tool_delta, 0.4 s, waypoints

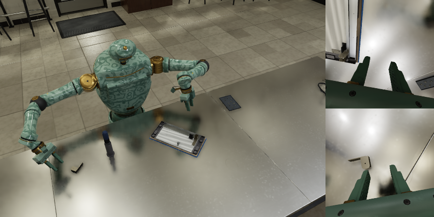R -591 1100 741, 51 83 -21, -37 0 -93, 41. L 150 1039 1122, 22 97 -11, 47 0 88, 40. Base. Camera 1192, -2 68 73, 100 2 0

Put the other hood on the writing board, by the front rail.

R499501501500500500500 L500499500500500500500 B500559499
